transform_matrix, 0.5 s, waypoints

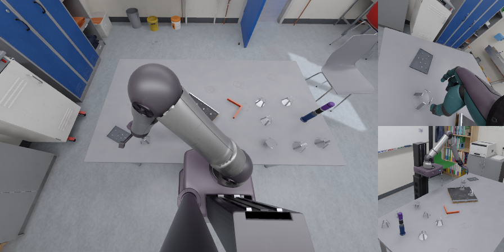R 274 468 135, 0 0 -100, 64 77 0, 44, tips 15 6 124, 15 87 125, 6 43 74, -10 40 66, -21 39 59. Base. Camera 1 157 849, 41 0 -91, 1 -100 0
matrix: -0.772 0.635 0.003 0.274 0.635 0.772 -0.002 0.468 -0.004 0.001 -1.000 0.135; gripper: 0.044; thumb: 0.015 0.006 0.124; index: 0.015 0.087 0.125; middle: 0.006 0.043 0.074; ring: -0.010 0.040 0.066; little: -0.021 0.039 0.059
base: 0.000 0.000 0.000

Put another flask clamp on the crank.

matrix: -0.738 0.632 0.237 0.269 0.601 0.775 -0.196 0.468 -0.308 -0.002 -0.951 0.052; middle: 0.006 0.044 0.074
